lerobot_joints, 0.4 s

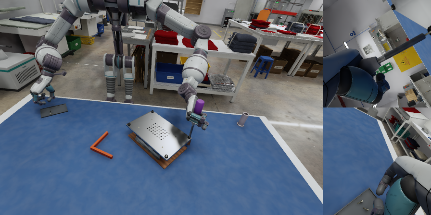R joints 18 43 -32 115 8 -84 68, 567 -290 837, 0 0 -100, 88 -48 0, 1, tips 24 43 133, 27 74 136, 8 54 92. L joints 58 66 -81 81 -55 -42 54, 793 647 1001, 65 76 -2, -76 65 -8, 0, tips 48 -74 129, 29 -47 85, 8 -47 83. Torso joints 568. Base. Camera 1327 406 1461, -80 2 -60, -5 99 10
{"right_j1.pos": 17.9, "right_j2.pos": 42.5, "right_j3.pos": -32.0, "right_j4.pos": 115.2, "right_j5.pos": 7.7, "right_j6.pos": -83.7, "right_j7.pos": 68.3, "right_grip.pos": 1, "right_thumb_x.pos": 24.4, "right_thumb_y.pos": 42.9, "right_thumb_z.pos": 133.1, "right_index_x.pos": 26.8, "right_index_y.pos": 73.8, "right_index_z.pos": 135.8, "right_middle_x.pos": 8.3, "right_middle_y.pos": 54.0, "right_middle_z.pos": 92.5, "left_j1.pos": 57.6, "left_j2.pos": 66.0, "left_j3.pos": -80.9, "left_j4.pos": 81.1, "left_j5.pos": -54.8, "left_j6.pos": -41.9, "left_j7.pos": 54.5, "left_grip.pos": 0, "left_thumb_x.pos": 47.9, "left_thumb_y.pos": -74.3, "left_thumb_z.pos": 129.2, "left_index_x.pos": 29.3, "left_index_y.pos": -47.1, "left_index_z.pos": 85.2, "left_middle_x.pos": 7.6, "left_middle_y.pos": -47.0, "left_middle_z.pos": 83.1, "t1.pos": 567.7, "forward.pos": 0.0, "left.pos": 0.0, "turn_left.pos": 0.0}

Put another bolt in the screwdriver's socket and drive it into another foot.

{"right_j1.pos": 17.9, "right_j2.pos": 42.5, "right_j3.pos": -31.9, "right_j4.pos": 115.2, "right_j5.pos": 7.8, "right_j6.pos": -83.7, "right_j7.pos": 68.3, "right_grip.pos": 0, "right_thumb_x.pos": 24.4, "right_thumb_y.pos": 42.7, "right_thumb_z.pos": 133.1, "right_index_x.pos": 26.8, "right_index_y.pos": 73.7, "right_index_z.pos": 135.7, "right_middle_x.pos": 8.2, "right_middle_y.pos": 54.1, "right_middle_z.pos": 92.4, "left_j1.pos": 57.6, "left_j2.pos": 66.1, "left_j3.pos": -80.9, "left_j4.pos": 81.3, "left_j5.pos": -54.3, "left_j6.pos": -41.6, "left_j7.pos": 54.4, "left_grip.pos": 0, "left_thumb_x.pos": 46.2, "left_thumb_y.pos": -77.9, "left_thumb_z.pos": 127.5, "left_index_x.pos": 30.9, "left_index_y.pos": -56.1, "left_index_z.pos": 71.2, "left_middle_x.pos": 7.6, "left_middle_y.pos": -56.9, "left_middle_z.pos": 73.0, "t1.pos": 567.6, "forward.pos": 0.0, "left.pos": -0.1, "turn_left.pos": 0.0}
